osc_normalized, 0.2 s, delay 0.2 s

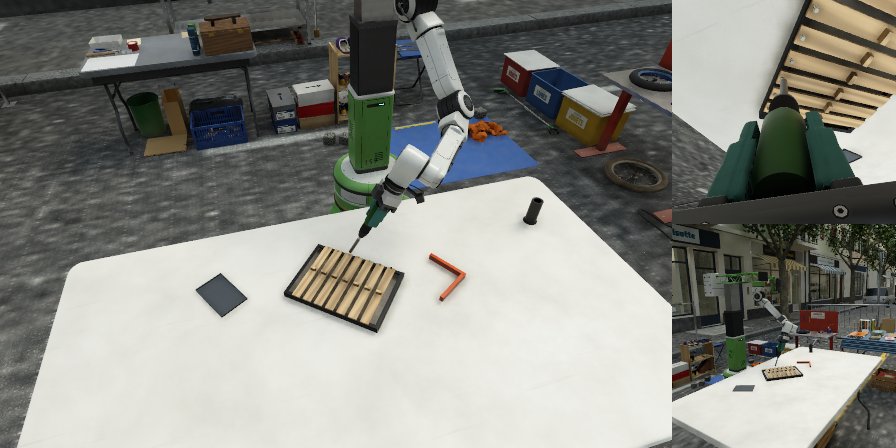R 797 -281 185, -8 -43 -90, 98 -18 0, 37. Base. Camera 1681 -600 1032, -71 16 -68, 25 97 -3

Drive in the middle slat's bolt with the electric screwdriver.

[0.013, -0.099, 0.047, 0.200, -0.033, -0.014, 1.00, 0.000, 0.000, 0.000]
